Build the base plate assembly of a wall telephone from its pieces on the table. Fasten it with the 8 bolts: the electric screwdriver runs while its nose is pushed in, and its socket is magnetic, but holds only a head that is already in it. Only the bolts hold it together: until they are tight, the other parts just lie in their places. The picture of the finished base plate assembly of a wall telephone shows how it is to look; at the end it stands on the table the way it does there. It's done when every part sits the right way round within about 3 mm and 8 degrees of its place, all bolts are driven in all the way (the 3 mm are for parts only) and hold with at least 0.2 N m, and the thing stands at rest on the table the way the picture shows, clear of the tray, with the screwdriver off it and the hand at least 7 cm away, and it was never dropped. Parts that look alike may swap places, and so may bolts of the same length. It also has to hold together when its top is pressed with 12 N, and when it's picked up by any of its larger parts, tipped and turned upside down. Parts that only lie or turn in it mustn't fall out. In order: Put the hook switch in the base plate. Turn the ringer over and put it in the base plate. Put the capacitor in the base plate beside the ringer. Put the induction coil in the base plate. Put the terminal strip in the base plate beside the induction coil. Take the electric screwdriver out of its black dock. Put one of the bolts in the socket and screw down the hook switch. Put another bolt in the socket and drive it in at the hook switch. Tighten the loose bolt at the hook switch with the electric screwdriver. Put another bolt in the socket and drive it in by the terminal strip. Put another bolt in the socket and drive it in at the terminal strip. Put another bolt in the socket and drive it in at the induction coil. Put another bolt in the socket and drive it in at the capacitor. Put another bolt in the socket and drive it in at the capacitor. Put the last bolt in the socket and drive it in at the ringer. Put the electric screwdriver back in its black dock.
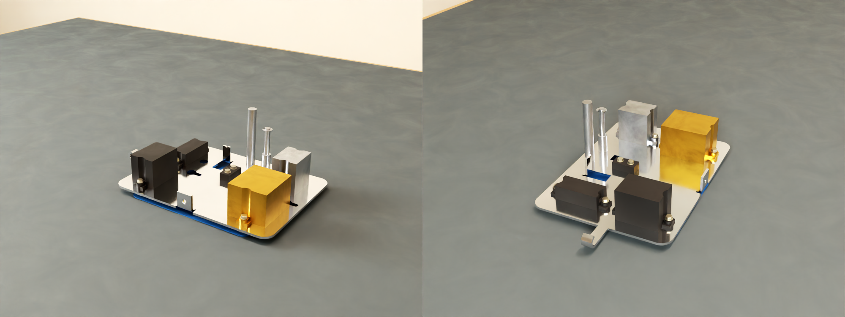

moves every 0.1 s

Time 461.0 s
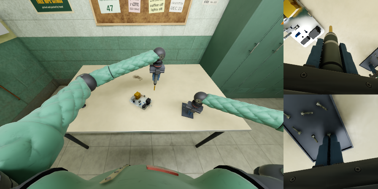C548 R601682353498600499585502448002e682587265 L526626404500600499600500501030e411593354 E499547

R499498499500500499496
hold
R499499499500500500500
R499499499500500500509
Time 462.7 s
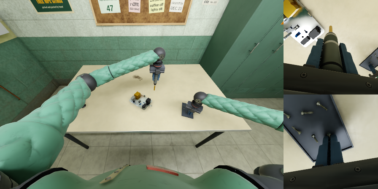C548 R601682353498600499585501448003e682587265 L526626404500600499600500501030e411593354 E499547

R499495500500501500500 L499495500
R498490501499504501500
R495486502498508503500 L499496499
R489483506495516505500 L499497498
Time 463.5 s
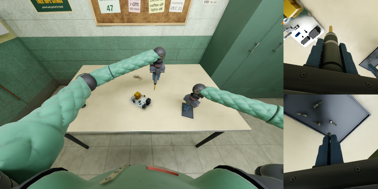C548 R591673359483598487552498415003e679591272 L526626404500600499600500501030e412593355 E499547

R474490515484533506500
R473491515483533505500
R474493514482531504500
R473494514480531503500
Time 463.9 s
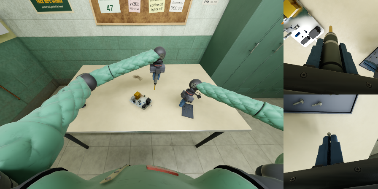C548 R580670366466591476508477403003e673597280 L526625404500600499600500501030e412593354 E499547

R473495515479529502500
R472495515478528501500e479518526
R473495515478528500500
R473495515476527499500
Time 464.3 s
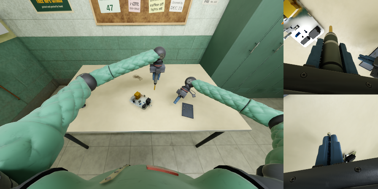C548 R568668374450579464466444424003e666604289 L526625404500600499600500501030e412593354 E499547

R473496514474526499500
R473496514474524498500
R473496516472524497500
R473495517471523496500e473513527
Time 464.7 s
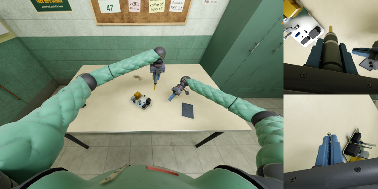C548 R558667380439566456446425462003e657610297 L526625404500600499600500501030e412593354 E499547

R473495517471521496500
R474495517469520495500
R475496516468518494500
R474496517468516494500
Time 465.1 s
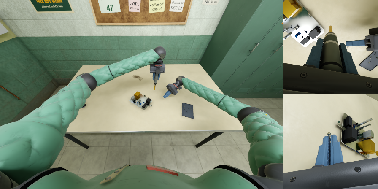C548 R547665389429546447436426521003e647615306 L526625404500600499600500501030e412593354 E499547

R472497518468515494500e466510528
R473498517467513493500
R476498516467511493500
R477499514466509492500
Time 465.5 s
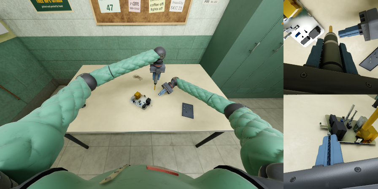C548 R536666396422526443438453563003e636618315 L527626404500600499600500501030e412593354 E499547

R477499514465508492500
R478500514468506492500e462508523
R480502512472505493500
R485501509480503495500
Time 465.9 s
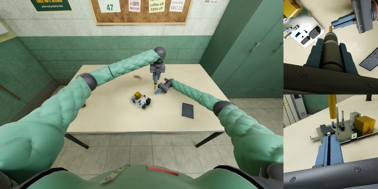C548 R529666402420510441440489580003e624621323 L527625404500600499600500501030e412593354 E499547

R492501504488501498500
R497499502494501499500
hold
hold
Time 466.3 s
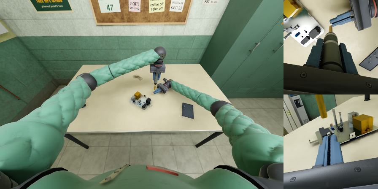C548 R527667403419505442441500581003e621623324 L527625404500600499600500501030e412593354 E499547

hold
hold
hold
hold
hold
hold
R499498499
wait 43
L499499499
L499500499
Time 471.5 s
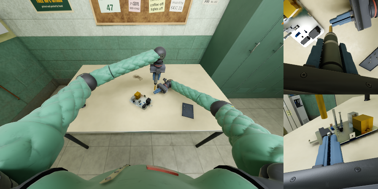C548 R527667403419505442441500581003e621623324 L527626404500600499600500501030e412593354 E499547

L499503499
L500507499
L500509499
L500509499
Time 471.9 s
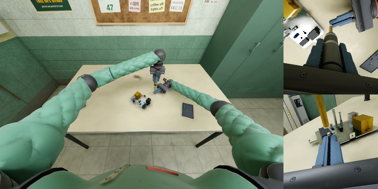C548 R527667403419505442441500581003e621623324 L527630404500600499600500501030e413594353 E499547

L500506500
L499503499
L499501498
L499500498
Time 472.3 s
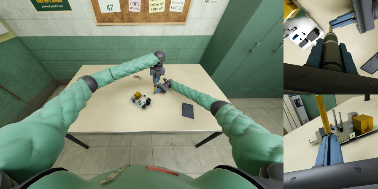C548 R527667403419505442441500581003e621623324 L527632404500600499600500501030e413596353 E499547

L499500498
L499501499
L499501499
R499497499 L500502499
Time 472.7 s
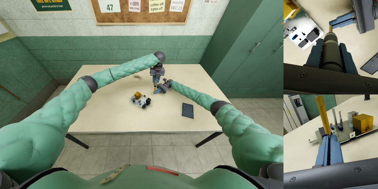C548 R527667403419505442441500581003e621623324 L527633404500600500600500501030e413596353 E499547

L499502498
R499496499500500500509 L499502498
L498503499
L499504499
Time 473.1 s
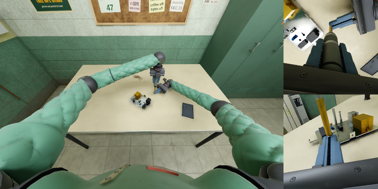C548 R527667403419506442441500581003e621622324 L527634404501600499600499501030e413597352 E499547

hold
hold
L499502498
hold
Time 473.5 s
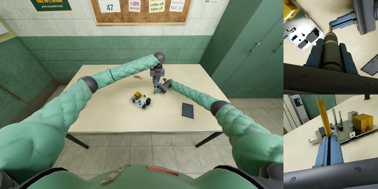C548 R527667403419506442441500581003e621622324 L527634404500600500600500501030e413597352 E499547

hold
R499497499
R499497499
L499500498
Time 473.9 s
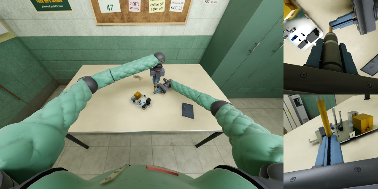C548 R527667403419506442441500581003e621622324 L527634404500600500600500501030e413597352 E499547

L499499498
L499498499
hold
L499499498
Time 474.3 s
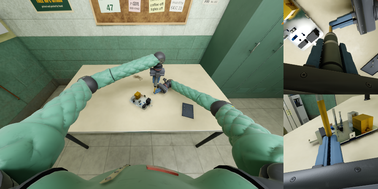C548 R527667403419506442441500581003e621622324 L527634404500600500600500501030e413597352 E499547

hold
hold
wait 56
R499497499500500500514
R499497499500500500508
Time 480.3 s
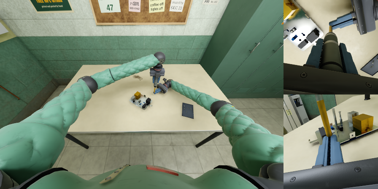C548 R527667403419506441441500581003e621622324 L527634404500600500600500501030e412597352 E499547

hold
hold
R499499498500500500497
hold
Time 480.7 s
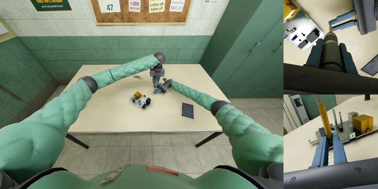C548 R527667403419506441441500581011e621622324 L527634404500600500600500501030e413597352 E499547

R500499499
R501499501500500500497 L499495499
R504498502 L499492499
R508496505 L498488498
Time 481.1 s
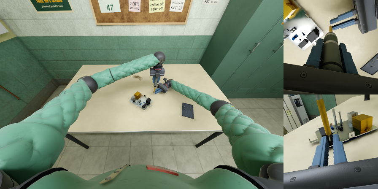C548 R528667404419506441441500581011e620622324 L527633404500600499600500501030e413597352 E499547

R512493506 L496486495e501493502
R512489505502500501500 L491487489
R510486501506500501500 L484491482
R510488494514498503500 L477498473
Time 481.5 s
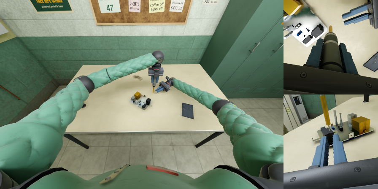C548 R533663406419508442441494581011e622620324 L522630398501600500600499501030e408596352 E499547

R513491489522497505503e513494497 L472502466
R516497484529496507500 L469504463e465498491
R518500482533494508500 L469505465e463488493
R518503482534492508497 L474508472
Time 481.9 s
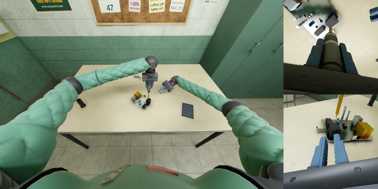C548 R540662400422525443438455565014e633617319 L510632384501600500600499501030e393595348 E499547

R518505483534490508500 L481515479
R519505484534488508500 L489519488
R519506484533487508500e515496488 L495518495
R519504485532486507500 L498512499
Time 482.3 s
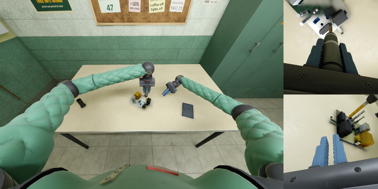C548 R548665393427543447438425524011e643616311 L507640380500600499600500501030e387598344 E499547

R520503484533484506500 L498506499
R520502483532483506500 L498501498
R519502483530481505503
R519502485530479505500
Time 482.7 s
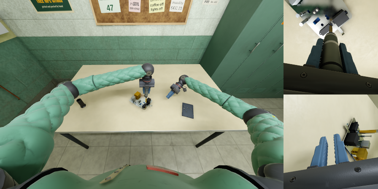C548 R557666387436561454445421472014e652613303 L506641380500600499600500501030e386599344 E499547

R518504485529478504497e512493489
R519505484528477504500
R521505483527476503500
R521504483526475502497
